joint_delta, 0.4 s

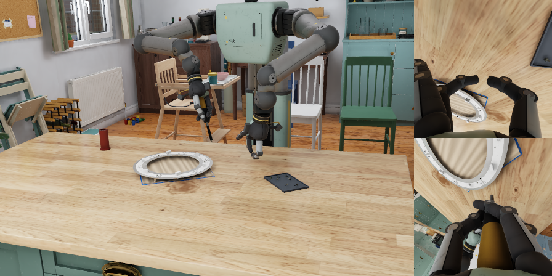R joints 77 29 -88 109 -57 -24 -32, 526 45 178, 30 44 -84, -91 -12 -39, 21, tips 0 -3 143, 23 -8 141, 0 36 147, -23 -8 140. L joints 82 46 -106 78 -61 15 -6, 553 279 64, -8 -29 -95, 63 73 -27, 13, tips 0 16 129, 23 -100 131, 0 -14 131, -23 -103 129. Torso joints 766. Base. Camera 1987 1095 622, -78 -56 -28, -57 82 -4

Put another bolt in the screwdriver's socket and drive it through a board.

R547399465385423532440485t500518489i500500500m500472492r500500500 L570492383502537443041499t500500500i500497498m500499500r500500499 T502 B500500500
